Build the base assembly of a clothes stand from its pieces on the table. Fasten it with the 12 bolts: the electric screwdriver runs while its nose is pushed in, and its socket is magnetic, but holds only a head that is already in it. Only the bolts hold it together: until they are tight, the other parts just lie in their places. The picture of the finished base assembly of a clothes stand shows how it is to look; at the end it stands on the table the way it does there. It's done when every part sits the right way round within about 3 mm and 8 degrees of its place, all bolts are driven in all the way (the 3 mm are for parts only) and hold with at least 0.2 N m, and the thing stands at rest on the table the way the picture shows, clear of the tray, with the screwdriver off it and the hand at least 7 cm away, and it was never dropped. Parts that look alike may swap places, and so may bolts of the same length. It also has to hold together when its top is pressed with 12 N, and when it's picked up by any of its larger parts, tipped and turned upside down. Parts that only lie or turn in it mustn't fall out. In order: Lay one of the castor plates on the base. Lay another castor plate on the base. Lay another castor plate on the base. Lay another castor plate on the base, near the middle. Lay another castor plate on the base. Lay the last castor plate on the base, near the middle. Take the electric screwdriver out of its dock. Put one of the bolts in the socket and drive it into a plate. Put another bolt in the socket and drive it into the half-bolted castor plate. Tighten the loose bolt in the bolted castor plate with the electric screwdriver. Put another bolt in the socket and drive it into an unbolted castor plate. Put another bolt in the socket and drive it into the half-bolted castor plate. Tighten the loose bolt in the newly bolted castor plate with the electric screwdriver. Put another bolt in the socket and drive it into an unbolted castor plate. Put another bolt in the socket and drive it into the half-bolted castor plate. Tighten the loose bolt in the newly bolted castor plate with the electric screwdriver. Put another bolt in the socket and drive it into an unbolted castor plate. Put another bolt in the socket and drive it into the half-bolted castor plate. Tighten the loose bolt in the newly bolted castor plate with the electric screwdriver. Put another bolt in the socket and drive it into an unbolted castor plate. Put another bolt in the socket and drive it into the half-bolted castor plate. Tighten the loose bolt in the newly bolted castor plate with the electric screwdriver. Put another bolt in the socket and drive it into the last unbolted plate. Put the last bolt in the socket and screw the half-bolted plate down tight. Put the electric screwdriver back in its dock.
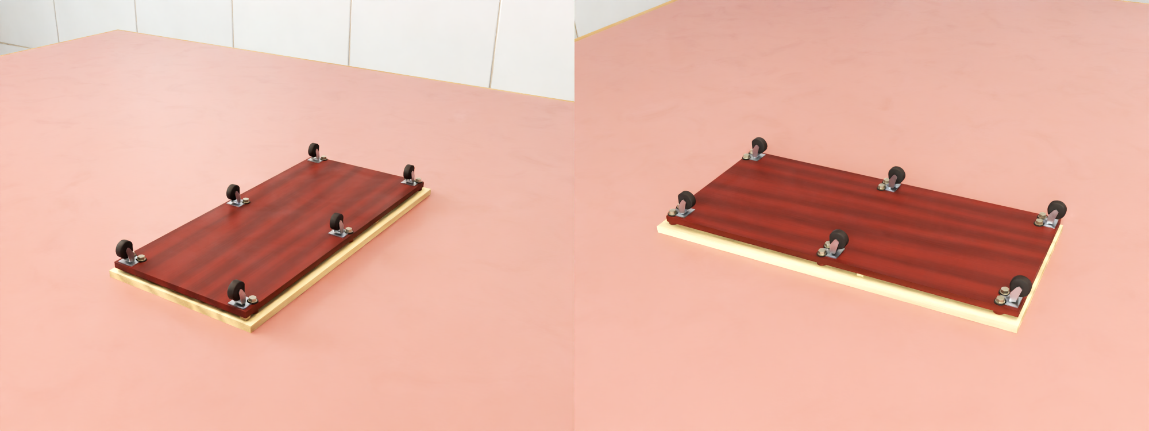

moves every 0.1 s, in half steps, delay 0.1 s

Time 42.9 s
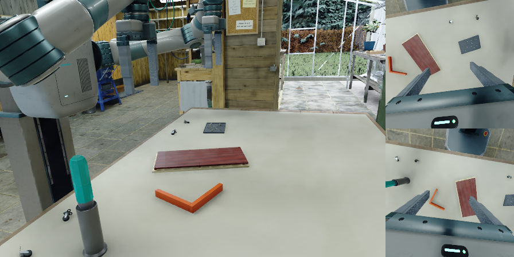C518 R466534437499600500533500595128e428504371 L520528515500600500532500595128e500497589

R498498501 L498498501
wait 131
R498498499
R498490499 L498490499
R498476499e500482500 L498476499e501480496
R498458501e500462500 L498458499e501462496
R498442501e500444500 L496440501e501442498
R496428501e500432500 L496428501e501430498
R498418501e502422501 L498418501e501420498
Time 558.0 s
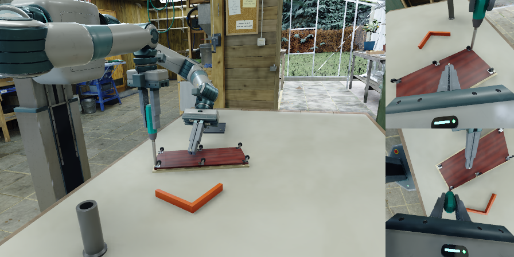C518 R466566451500600500582500442028e421502380 L495595464475561425405500532002e495538596

L498510501
L498508501
L498508501
L497510503
hold
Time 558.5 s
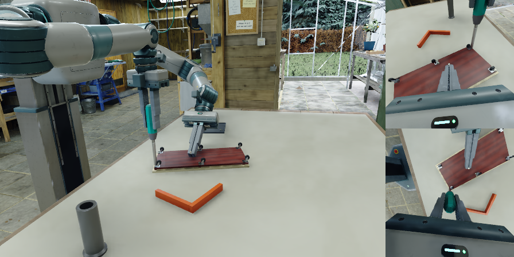C518 R466566451500600500582500442028e421502380 L495597464475561425405500532002e495539596

hold
hold
hold
hold
hold
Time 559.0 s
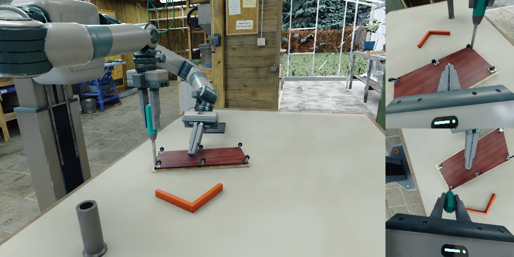C518 R466567451500600500582500442028e420502380 L495597464475561425405500532002e494539596

hold
hold
hold
hold
hold
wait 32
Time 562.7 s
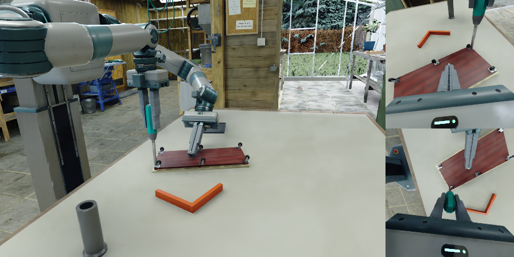C518 R466566451500600500582500442028e420502380 L495597464475561425405500532002e494539596

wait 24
R500498500
R499494502
R499492502
R498490501
R498486501
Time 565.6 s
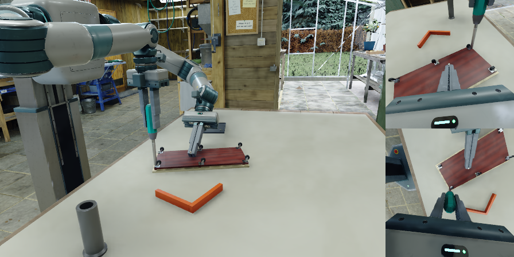C518 R466566451500600500582500442028e421502380 L495597464475561425405500532002e494539596

R498482501
R497478503
R497476503
R496468505
R500456506 L499500504
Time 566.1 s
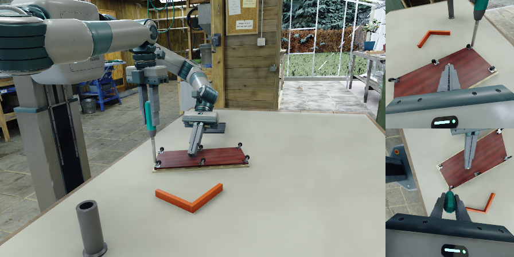C518 R466563451500600500582500442028e421500380 L495597464475561425405500532002e494539596

R512442510 L500484506500500500500
R539436518 L511466518486500506500
R572438531 L529446536463500512500
R598446543 L542442550446500520500
R613450550 L549448552438500521500
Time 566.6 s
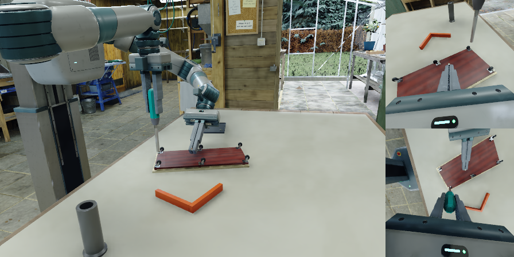C518 R473553454500600501582500442028e429494385 L498592467472553420405500532002e491543603

R617452549 L542458533442498519500
R618452545e582464576 L523472500459498511500
R609458540 L502482478
R594466534 L492490471
R567482526 L489494474
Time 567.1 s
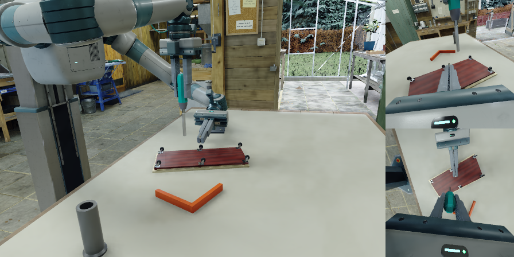C518 R493545462499600500582501442028e442489396 L504586470469526409405500532002e481555604

R539500516 L489496480
R517512507 L492498485
R502518501
R498514499
hold
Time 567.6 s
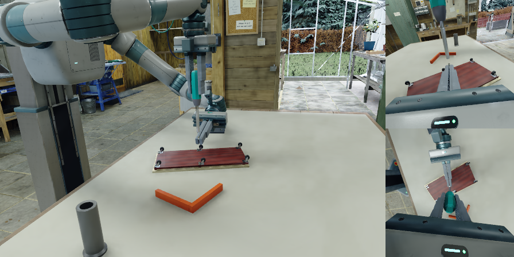C518 R502545466500600500582500442028e447489402 L502585466469524408405500532002e481556601

hold
hold
hold
hold
hold
R498496499
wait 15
R498500501
R498504501
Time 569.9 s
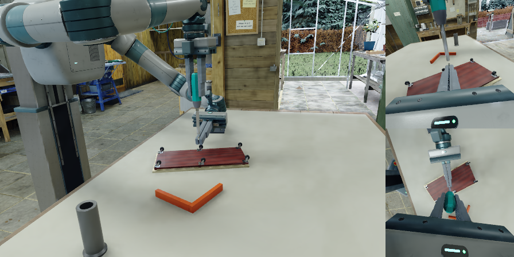C518 R502546466500600500582500442028e447489402 L502586466469524408405500532002e481556601

R498508499
R498508499
R498508499
R498506501
R498506501
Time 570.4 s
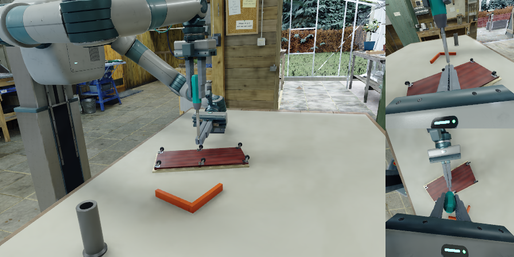C518 R502548466500600500582500442028e447490402 L502586466469524408405500532002e481556601

R498504501
hold
R498500499
hold
hold
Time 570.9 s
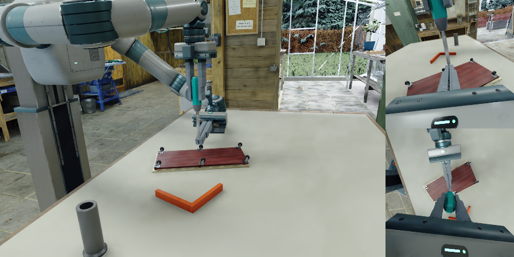C518 R502549466500600501582500442028e447491402 L502586466469525408405500532002e481556601

hold
hold
L498496501
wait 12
R498494501
R498492501
hold
hold
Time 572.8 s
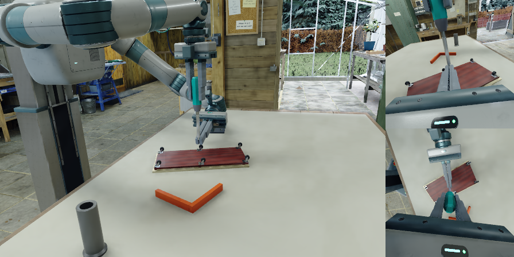C518 R502549466500600500582500442028e447491402 L502585466469524408405500532002e481556601

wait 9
L498500499500500500515
L498500499500500500513
hold
hold
L497498503
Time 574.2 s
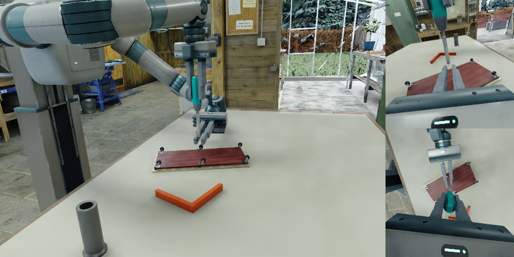C518 R503548466500600500582500442028e447490402 L502585466469524408405500532015e481556601

R496496499 L502494515
R496494499 L505490526
L509488534
L509488534
R498494501 L505492524
hold
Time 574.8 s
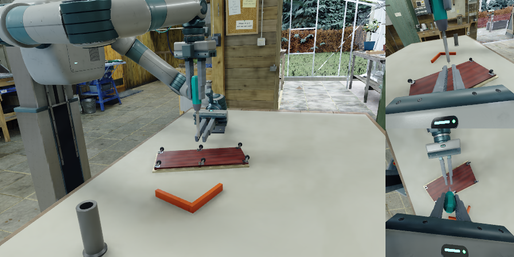C518 R502548466500600500582500442028e447490402 L504584471469524408405500532015e481555605

hold
hold
hold
hold
hold
hold
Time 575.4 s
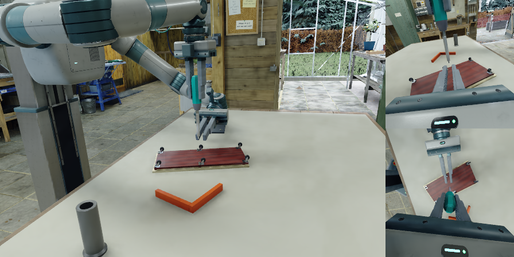C518 R502548466500600500582500442028e447490402 L504584472469524408405500532015e481555606

hold
hold
hold
hold
hold
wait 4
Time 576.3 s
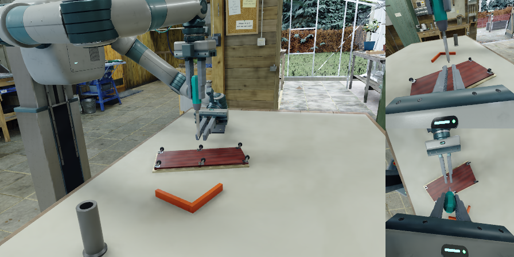C518 R502548466500600500582500442028e447490402 L504584472469524408405500532015e481555606

hold
hold
hold
hold
hold
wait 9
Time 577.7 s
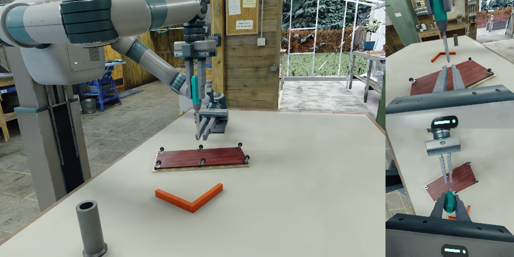C518 R502548466500600500582500442028e447490402 L504584472469524408405500532015e481555606

L500496506502500501500
L504494522505500504500
L509494540513496514503
L508498557528488533500
R492498498 L507502569545478553503
R477502487 L506504581559470567500
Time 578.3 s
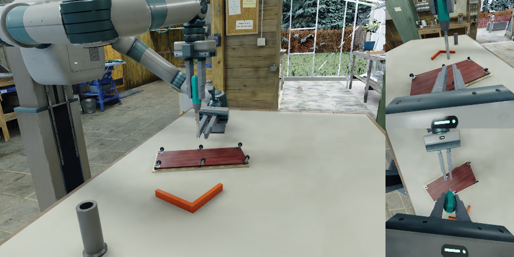C518 R502548466500600500582500442028e447490402 L505584478469529409405488528021e484549613

R455506474 L505506589567462576500
R428510462 L504508595571454577500
R405512454 L503506597573448578505e543372552
R386514448 L503504597572442575500
R376514447 L505504595572436573503
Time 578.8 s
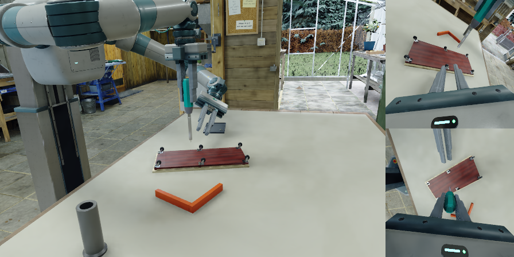C518 R491550460501600500582499442028e437492392 L507585495473553420423438485026e492526626

R375514445 L507506596572430569500
R384516447 L509508596571426564503
R405520455 L511506599568420559500
R430526467 L512506601567416555500
R457532483 L512504601565412550500
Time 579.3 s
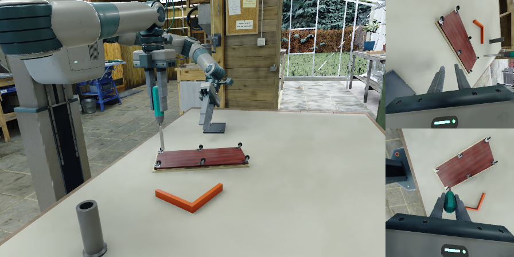C518 R470554450501600500582499442028e421495379 L508587514478576439476435428032e496505631

R477532493 L512504601564408546505e510420507
R490528499 L510502601562406539500
R496522501 L509502598561402534503
R498516499 L507502598558400529500
R498514499 L507504596556400523500
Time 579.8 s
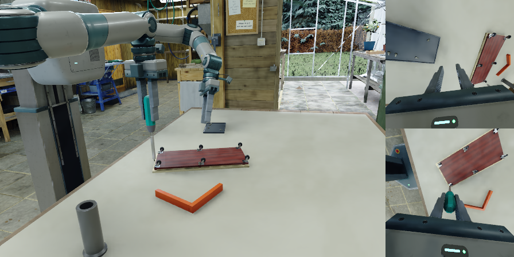C518 R466560448500600500582500442028e419499378 L511588534485591462543472414040e497492634

R498512499 L507504590551404517500
R500510500 L507510577543420510500
R500508500 L506524552529444506500e508490486
R499506502e503500503 L504536530518468503505
R499506502 L500536513508486500500
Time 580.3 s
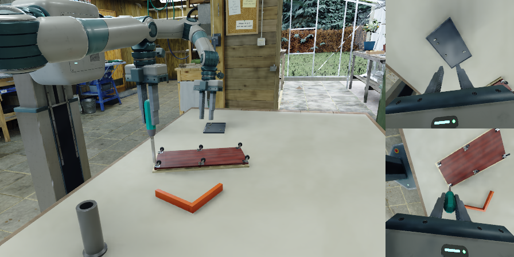C518 R466563448500600500582500442028e419500378 L512590549490598483584499446040e497487633

R499504502 L498530506
R498506501 L497524503502500499497
R498504501 L498516501500500500500
R498504499 L498510499
R498502499
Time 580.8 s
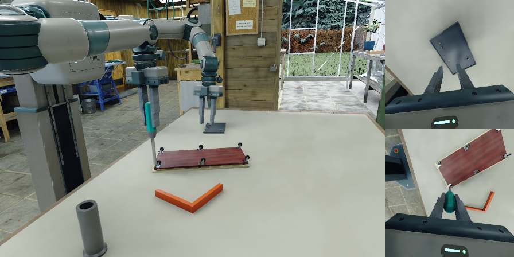C518 R466564448500600500582500442028e419500379 L512596550490598485586501449042e498489632

R498502499
R498502499
hold
hold
hold
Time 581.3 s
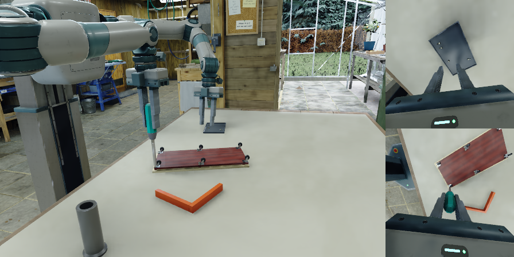C518 R466565448500600500582500442028e418501379 L512597550490598485586501449042e498489632

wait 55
L496498501
L491496504493498502500
R496498501 L487494509488496505500
L484492512483494508500
L482492513481494509503
R498498501 L482494513481494509500
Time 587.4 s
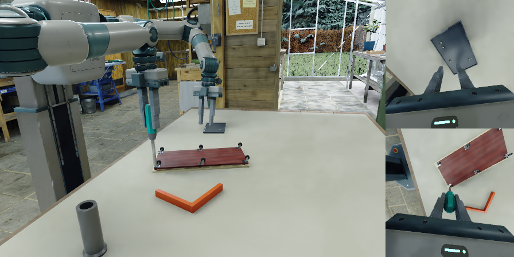C518 R466565448500600500582500442028e418501379 L511596551489597480587500451042e496490636

R498500499 L482494513481494509495
R501502498 L482494513481494509500
L481494515481492509500
L479494515480492511500
R498500501 L479494515480494511500
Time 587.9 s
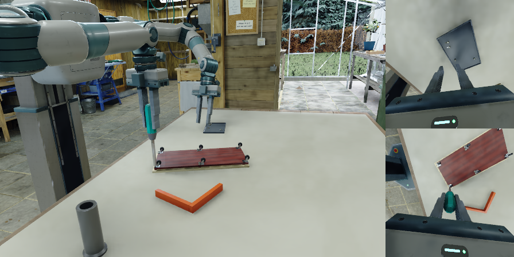C518 R466566448500600500582500442028e418501379 L507595554484593466589499455040e488493647

R495500503 L481492515480494511500
R494500500 L480490517481494509503
R494498498 L479490515481492509500
R497498495 L479490515483492508495
R499500496 L480494513483492510500
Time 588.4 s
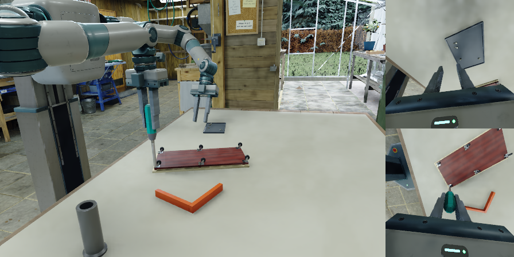C518 R466566448501600500582499442028e418501378 L504594557479586453591500459043e481496655

R501500496 L482492513483492508500
R501500498 L482494513483490508500
R498500499 L483494514483490508500
L483496514483490508500
L485492514484488506500
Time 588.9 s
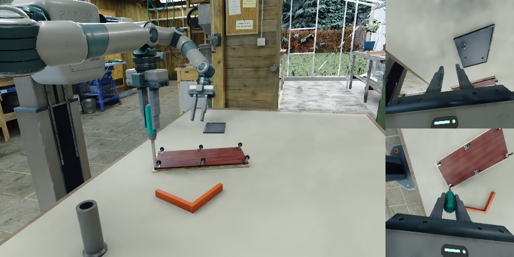C518 R466566448500600501582500442028e418501378 L500593560478579443594500465038e475498661

L483492514486488506503
L483490514486488506497
L483492514486488506500
L483492514486488506500
L483494516486488504500
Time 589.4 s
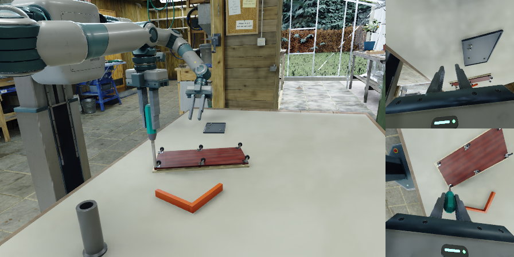C518 R466566448500600501582500442028e418501378 L498592562480572433596501472035e468499667

L485492516486486504500
L485492516486486504500
L485490516488486505503
L485490516488486505500
L483492516488486505495
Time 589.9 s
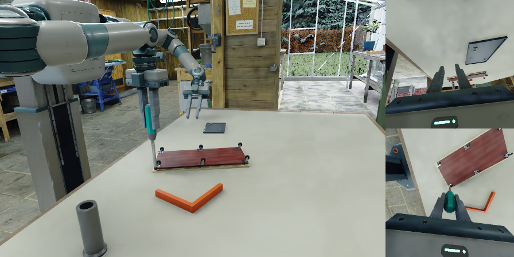C518 R466566448500600500582500442028e418501378 L495591565484565426598502480038e463499671

L485492516486486504500
L484492518486486504500
L484492518488486507500
L487492517488486505500
L487490515488486505500
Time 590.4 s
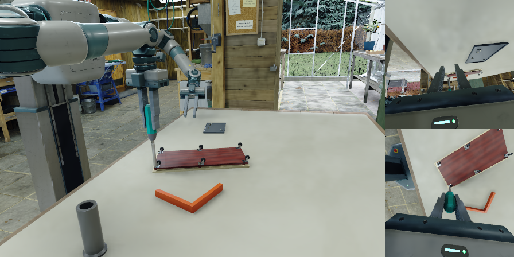C518 R466566448500600500582500442028e418501378 L492590569489558419599505490033e455498675

L488490513488486505503
L487492515490484505500
L487492517490484505496
L485494516493484504500
L485494516493484504500
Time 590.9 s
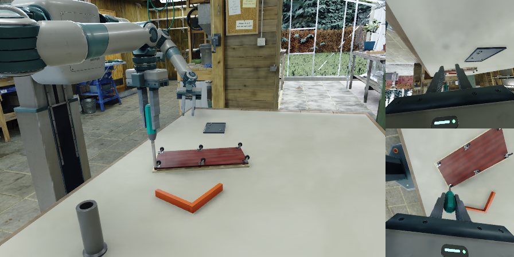C518 R466566448500600500582500442028e418501378 L490588573496551414600508500030e450497678

L485496516494482505500
L486498519494480505500
L491498518496474505500
L494498515498470506497
L503498505500468506507
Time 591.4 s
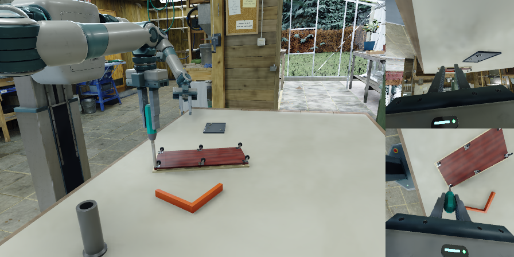C518 R466566448500600500582500442028e418501378 L488588576506548413598511514028e445495681

L511500497502468507500
L516502488502472507500
L517502484503476505500
L518504482505480506500
L518504482505482506503
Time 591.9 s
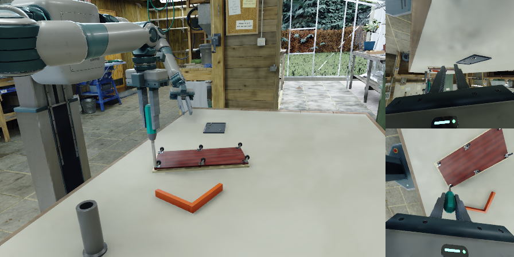C518 R466566448500600500582500442028e418501378 L490588576520549415594515531027e444494682

L518502482507484506500
L513504485507486506495
hold
L502502494504494501500
hold
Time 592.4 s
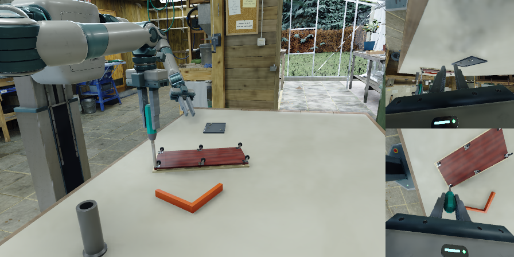C518 R466566448500600500582500442028e418501378 L494589573527553420589517542025e445496681

hold
L496498499500500500500
hold
hold
hold
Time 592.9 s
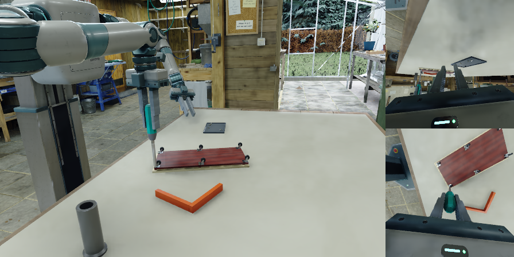C518 R466566448500600500582500442028e418501378 L494590573528554420589517543025e445496681

hold
L499498498
hold
hold
hold
hold
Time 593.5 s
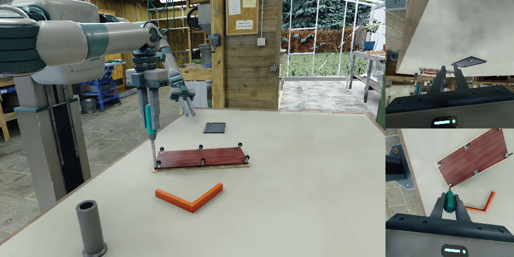C518 R466566448500600500582500442028e418501378 L494590572528554420589517543025e445496681

L501498496502498501500
L506498493504494501500
L508500488505492504503
L506502485507492506500
L503502484507494506496e496526499
Re502498501 L502502486505494504500e489528501
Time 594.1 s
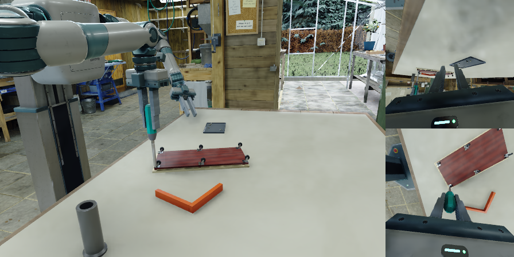C518 R466566448500600500582500442028e418502378 L496590571529557423587518546028e446497680

L503500490506494502500e483530501
L506500493506492502500e481532501
L511506491509488505500e482542499
L516502488510486507500
L517502486512484508500
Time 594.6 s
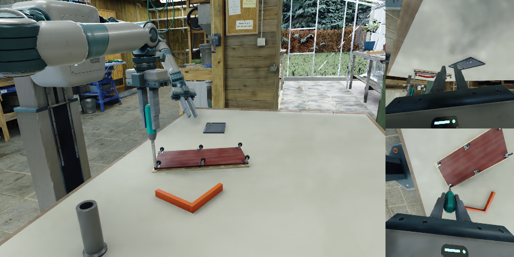C518 R466566448500600500582500442028e418501378 L497591569531561428584519552024e443503681

L517504486512484508503
L517504486513484506500
L516504488513484506494
L517504486513486506500
L518504487512486508495
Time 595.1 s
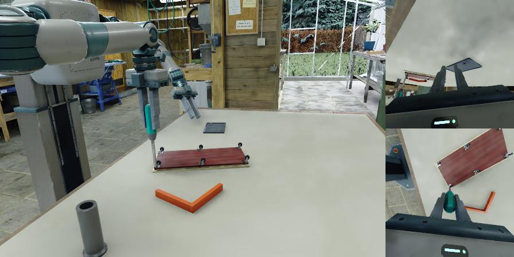C518 R466566448500600500582500442028e418501378 L500592566535568436577518561022e443510679

L519506485512486508500
L517506484512488508500e509558476
L515506486512488508500
L513506485514488508500
L513504485514488508500
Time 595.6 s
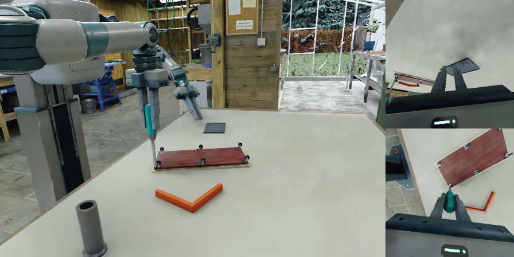C518 R466566448500600500582500442028e418500378 L504593564536575445571517569021e444520675

L515504486514488508503
L515504486514490510500
L515506486514490510494
L513504485516492511500
L511504484516492511500
